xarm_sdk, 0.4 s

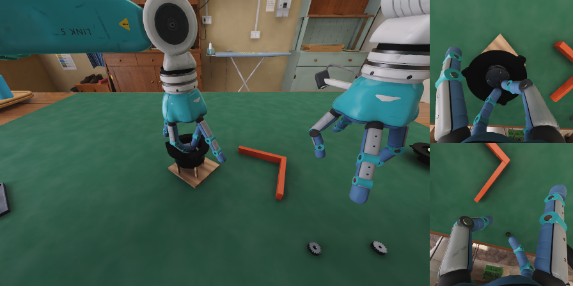R 349 -230 123, 0 0 -100, -50 -86 1, 43, tips 0 -28 123, 92 0 112, 0 28 123, -96 0 108. L 445 32 89, 2 -5 -100, 78 -63 5, 5, tips 0 10 121, 83 0 118, 0 -9 121, -84 0 118. Base. Head -3 35. Camera 165 -5 291, 82 -5 -58, -6 -100 0
right.set_servo_cartesian([349.3, -229.8, 123.2, 179.7, 0.1, -30.3])
right.set_gripper_position(291)
right.move_thumb(0.0, -28.2, 122.9)
right.move_index(92.2, 0.0, 112.0)
right.move_middle(0.0, 28.4, 123.0)
right.move_ring(-96.3, 0.0, 108.2)
left.set_servo_cartesian([444.9, 31.9, 89.0, 177.3, 1.4, 50.8])
left.set_gripper_position(37)
left.move_thumb(0.0, 9.7, 121.3)
left.move_index(83.0, 0.0, 118.2)
left.move_middle(0.0, -9.1, 120.7)
left.move_ring(-83.6, 0.0, 118.4)
base.move(0.0, 0.0, 0.0)
head.move(-3.3, 35.1)

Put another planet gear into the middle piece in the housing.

right.move_thumb(0.0, -28.1, 122.9)
right.move_index(95.7, 0.0, 108.6)
right.move_middle(0.0, 28.4, 123.1)
right.move_ring(-95.8, 0.0, 108.8)
left.set_servo_cartesian([445.2, 31.9, 89.7, 177.3, 1.4, 50.8])
left.set_gripper_position(156)
left.move_thumb(0.0, 18.9, 123.9)
left.move_index(96.0, 0.0, 109.3)
left.move_middle(0.0, -17.9, 123.7)
left.move_ring(-93.1, 0.0, 110.7)
